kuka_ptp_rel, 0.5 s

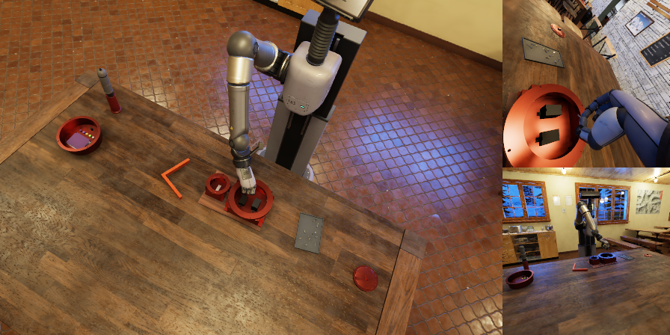R joints 138 6 16 115 -64 12 24, 476 -12 132, 2 3 -100, 68 73 3, 0, tips 15 33 90, 16 44 91, 5 37 56, -9 35 50. Torso joints 751. Base. Camera 991 154 1168, -50 -17 -85, -46 88 10

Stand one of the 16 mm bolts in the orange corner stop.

PTP_REL {A1 -0.01, A2 -0.39, A3 0.14, A4 -0.14, A5 0.28, A6 -0.09, A7 0.08}
SET_base({forward 13.9, left -95.0, turn_left -0.11})
